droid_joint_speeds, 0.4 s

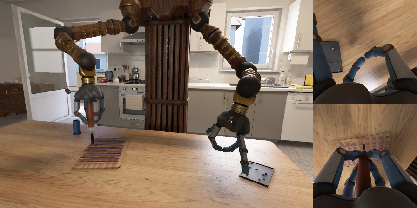R joints 51 77 -115 102 72 -69 -84, 623 -246 154, -1 1 -100, -78 62 1, 22, tips 0 -25 178, 20 -2 178, 2 17 178, -20 4 177. L joints 70 44 -89 85 59 -83 127, 633 361 70, -1 -26 -97, 38 -89 24, 5, tips 0 12 163, 146 0 157, 0 -12 163, -146 0 157. Torso joints 496. Base. Camera 1362 241 408, -96 -21 -20, -22 98 1

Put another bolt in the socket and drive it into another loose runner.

[0.00, 0.00, 0.00, 0.00, 0.00, 0.00, 0.00, 0.97, 0.000, 0.000, 0.000, 0.000, 0.000, 0.000, 0.000, 0.000, 0.000, 0.000, 0.000, 0.000, 0.03, -0.02, 0.04, -0.07, -0.21, -0.03, 0.56, 0.98, 0.000, 0.000, 0.000, 0.000, 0.000, 0.000, 0.000, 0.000, 0.000, 0.000, 0.000, 0.000, -0.001, 0.000, 0.000, 0.000]
